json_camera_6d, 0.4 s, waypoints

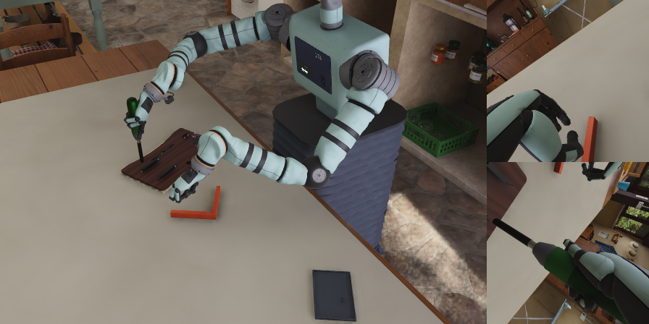R -362 -116 1505, -88 37 29, 8 72 -69, 0, tips 57 79 66, 17 28 69, 4 21 56. L -168 104 1429, -8 68 73, 76 -43 49, 4, tips 15 -27 90, 15 -52 91, 5 -36 62. Base. Camera 1003, 0 -80 -59
{"right": {"position": [-0.362, -0.116, 1.505], "rotation": [0.464, 0.583, 0.667, 0.077, 0.723, -0.686], "gripper": 0.000, "thumb": [0.057, 0.079, 0.066], "index": [0.017, 0.028, 0.069], "middle": [0.004, 0.021, 0.056]}, "left": {"position": [-0.168, 0.104, 1.429], "rotation": [-0.648, -0.588, 0.484, 0.757, -0.432, 0.490], "gripper": 0.004, "thumb": [0.015, -0.027, 0.090], "index": [0.015, -0.052, 0.091], "middle": [0.005, -0.036, 0.062]}, "base": [0.000, 0.000, 0.000]}

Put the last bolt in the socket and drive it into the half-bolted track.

{"right": {"position": [-0.317, -0.148, 1.480], "rotation": [0.458, 0.585, 0.669, 0.096, 0.716, -0.691], "gripper": 0.000, "thumb": [0.054, 0.080, 0.068], "index": [0.017, 0.027, 0.063], "middle": [0.005, 0.025, 0.050]}, "left": {"position": [-0.088, 0.170, 1.337], "rotation": [-0.934, -0.275, 0.230, 0.356, -0.635, 0.685], "gripper": 0.004, "thumb": [0.014, -0.027, 0.090], "index": [0.015, -0.052, 0.091], "middle": [0.005, -0.036, 0.062]}, "base": [0.000, 0.000, 0.000]}
